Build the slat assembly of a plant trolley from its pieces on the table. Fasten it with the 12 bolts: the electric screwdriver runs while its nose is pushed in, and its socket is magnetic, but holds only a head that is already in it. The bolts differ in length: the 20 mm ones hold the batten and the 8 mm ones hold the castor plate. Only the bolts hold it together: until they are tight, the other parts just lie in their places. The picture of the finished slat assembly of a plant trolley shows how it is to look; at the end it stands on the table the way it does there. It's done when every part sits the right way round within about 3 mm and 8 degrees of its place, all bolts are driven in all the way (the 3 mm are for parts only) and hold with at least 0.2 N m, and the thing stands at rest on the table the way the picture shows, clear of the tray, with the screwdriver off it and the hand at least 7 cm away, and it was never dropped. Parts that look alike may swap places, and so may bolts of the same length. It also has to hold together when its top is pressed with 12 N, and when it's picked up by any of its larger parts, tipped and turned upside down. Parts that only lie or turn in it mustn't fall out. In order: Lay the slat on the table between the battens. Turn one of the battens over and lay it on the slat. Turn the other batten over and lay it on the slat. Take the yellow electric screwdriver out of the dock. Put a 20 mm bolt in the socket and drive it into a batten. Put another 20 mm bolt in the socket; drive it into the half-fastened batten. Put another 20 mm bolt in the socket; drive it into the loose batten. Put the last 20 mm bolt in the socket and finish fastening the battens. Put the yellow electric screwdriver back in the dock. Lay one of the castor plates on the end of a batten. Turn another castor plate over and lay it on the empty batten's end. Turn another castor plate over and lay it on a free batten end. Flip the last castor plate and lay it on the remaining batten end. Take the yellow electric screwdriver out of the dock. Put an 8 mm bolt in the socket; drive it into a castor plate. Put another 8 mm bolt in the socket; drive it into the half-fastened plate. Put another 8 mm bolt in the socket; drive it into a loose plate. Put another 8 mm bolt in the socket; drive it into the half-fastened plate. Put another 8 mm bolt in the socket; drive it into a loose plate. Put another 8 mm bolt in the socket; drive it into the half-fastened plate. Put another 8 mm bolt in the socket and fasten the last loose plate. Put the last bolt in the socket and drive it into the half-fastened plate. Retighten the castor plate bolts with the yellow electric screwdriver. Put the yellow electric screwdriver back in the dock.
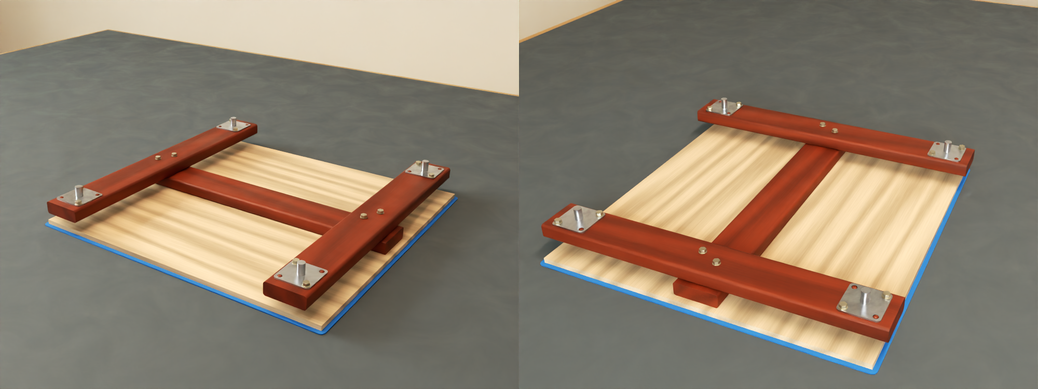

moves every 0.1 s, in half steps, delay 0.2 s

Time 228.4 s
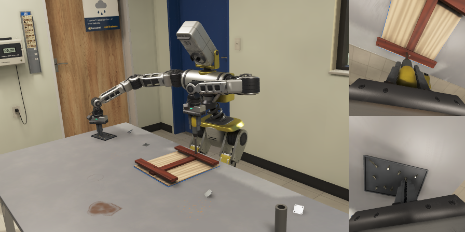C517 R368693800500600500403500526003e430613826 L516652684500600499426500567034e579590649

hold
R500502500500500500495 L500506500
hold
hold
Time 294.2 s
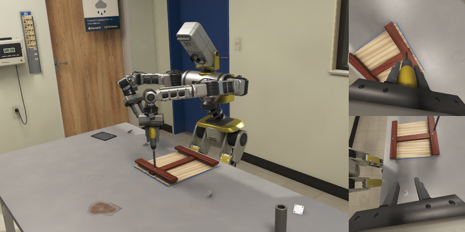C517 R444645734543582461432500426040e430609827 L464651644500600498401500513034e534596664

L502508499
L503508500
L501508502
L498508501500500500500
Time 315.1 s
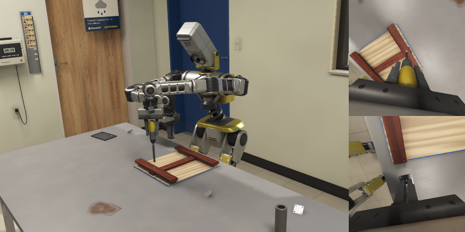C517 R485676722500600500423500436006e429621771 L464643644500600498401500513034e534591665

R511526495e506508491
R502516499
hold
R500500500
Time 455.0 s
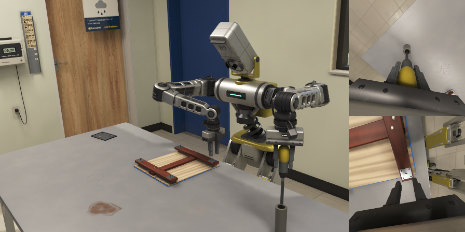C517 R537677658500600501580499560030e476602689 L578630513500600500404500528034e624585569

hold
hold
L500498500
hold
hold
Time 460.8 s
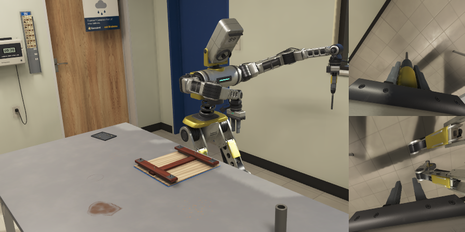C517 R577677737499600500448500586030e539602679 L725624762500600499462500407034e675583812

R484500495500508500500 L488498452502508499500 B495500470
R481500494500510500500 L485496449502510499500 B493500461
R483500493500508500500 L486498446500510500500 B491501452
R483500493500508500500 L484498450500508500500 B489501444
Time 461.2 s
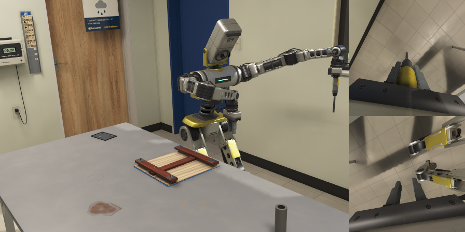C517 R571677735499600500459500591030e530602680 L720624743500600500452500413034e674583800

R483500497500508500500 L480498455500508500500 B488501437
R483500497500508500500 L479496461499506498500 B488500431
R483500497500506500500 L480498465499506498500 B487501426
R486500498500504500500 L482498471500506500500 B486501422
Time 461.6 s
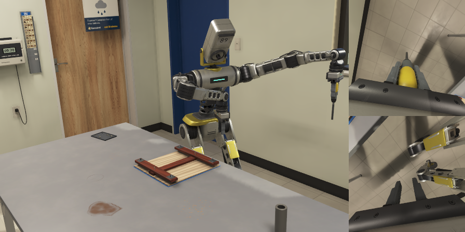C517 R557677735499600500478500598030e507602688 L706624714500600500435500424034e668582774

R490500500500504500500 L484498477 B485501419
R494500502500504500500 L485498483500504500500 B486501417
R496500501 L490498490 B486501417
B486501418
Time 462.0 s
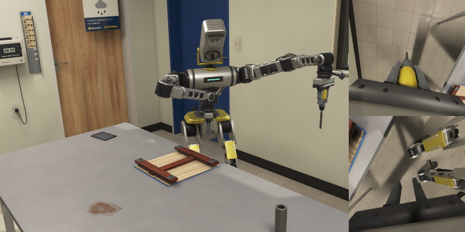C517 R537677742499600500508500600030e479602707 L672624676500600500415500447034e654583747

L502496503 B486501421
R503498500 L506496505498498501500 B486501425
R506498498500498500500 L514498509 B487501429
R508500497500496500500 L521498512500496500500 B489501435
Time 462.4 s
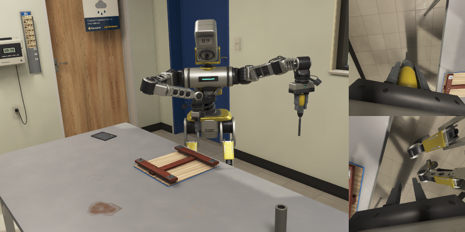C517 R522677752499600501532500595030e457602732 L637624655500600500405500470034e636583728

R509500496500496500500 L527498513499496498500 B490501441
R511500495500494500500 L532500514500494500500 B491500449
R514500495500494500500 L536498516500494500500 B492500458
R514500492500492500500 L542498517500492500500 B494500467
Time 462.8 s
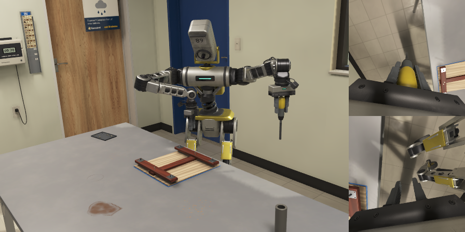C517 R516677760500600501546500589030e447602755 L615624648500600500401500484034e625583718

R515500489500492500500 L547500518500492500500 B496500476
R516500491500492500500 L551500520501492502500e544494523 B498500486
R517500490500492500500 L551498520500490500500
R516500491500492500500 L549498519500492500500
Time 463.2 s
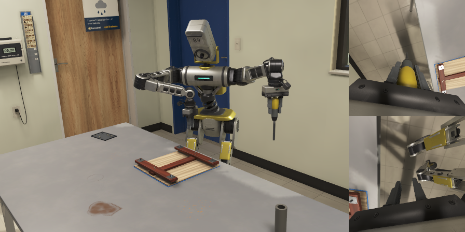C517 R514677764500600501550500587030e445602766 L608624647500600500401500489034e623583716

R511500492500494500500 L536498516500494500500
R506500495500496500500 L519496509
L508498504500498500500
hold
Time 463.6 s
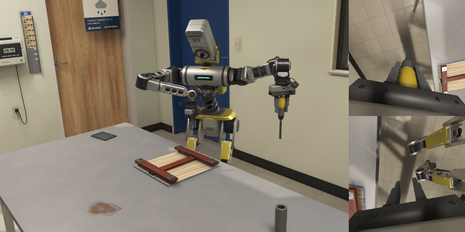C517 R517677763499600501546500589030e448602764 L616624651500600500401500484034e631582720

hold
hold
hold
hold
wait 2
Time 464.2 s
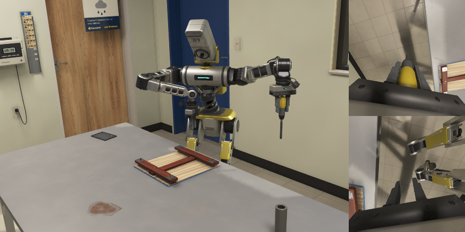C517 R517677763499600501546500589030e448602764 L617624651500600500401500483034e632582721

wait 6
R498500501 L498498501
R488500504500504500500 L489496508500504500500
R473500507500512500503 L477492519500508500500
R449502512500522500500 L456484535500512500500
R427504519500530500495 L438480547500518500500
R412504525500536500500 L424480555500522500500
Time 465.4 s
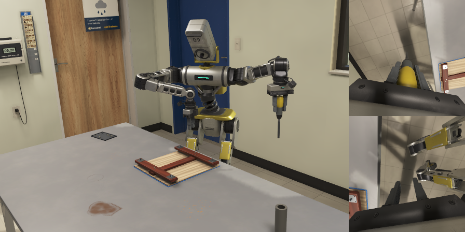C517 R513677764500600501551499586033e446602766 L614624654500600500401500487034e633582722

R406504527500540500500 L422480559501522502500
R404504525498540501500 L419480559501524502500
R405504522500540503497 L419478559500524500500
R404504521501540502500 L415478560500524500500e486478501
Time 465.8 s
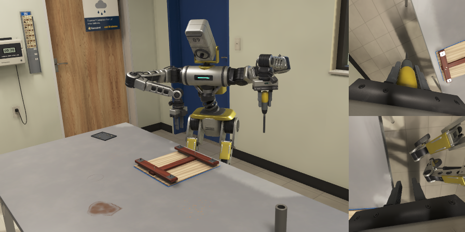C517 R494678769500600501572499569028e430602783 L598620665500600500400500502034e637581725

R404506521501540502500 L416478561501524502500
R403506523500540500500e477502625 L416478561503524500500
R404504525498538501497 L418478560502524499500
R406504527500538503507 L421478558500522500500
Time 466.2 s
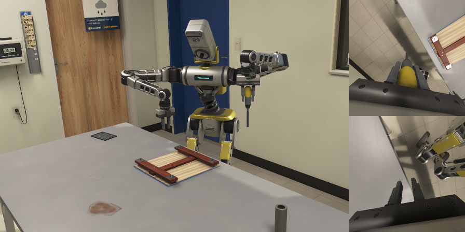C517 R474679773500600501589500545025e419602810 L580615678500600500402500520034e634577725

R406504527501540502500 L430482553501520502500
R406502527500540500500 L448484538501516502500
R404502528500540500497 L466490525500510500500
R403504526501540502500e521518574 L484496512
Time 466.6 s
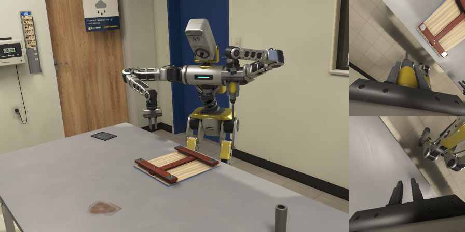C517 R454680779500600501598500518022e418604835 L564611690500600500407500536034e628572723

R403504523501540502500
R405504522500540503500
R405504522498540501500
R403504523500540500500 L500498500
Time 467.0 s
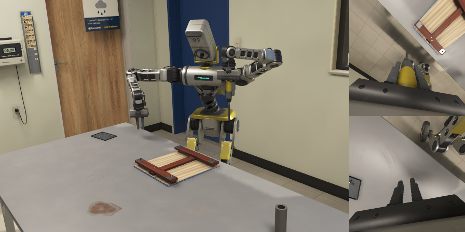C517 R433681784500600501599500488019e423607852 L561611692500600500408500538034e625571722

R400500523501540502496e509508516
R404498525501540502500 Le500494503
R407498525498538501495
R406502527498538501500
